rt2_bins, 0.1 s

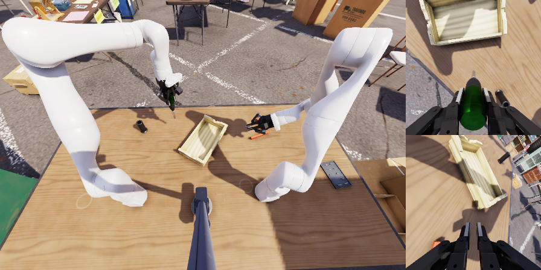R 409 -304 874, 16 74 -65, 72 36 59, 12. L 493 150 1028, -1 0 -100, -76 64 0, 33. Camera -90 -2 1573, 54 -2 -84, -3 -100 0

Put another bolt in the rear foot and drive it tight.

0 121 116 127 124 116 141 220 128 128 128 128 128 128 255
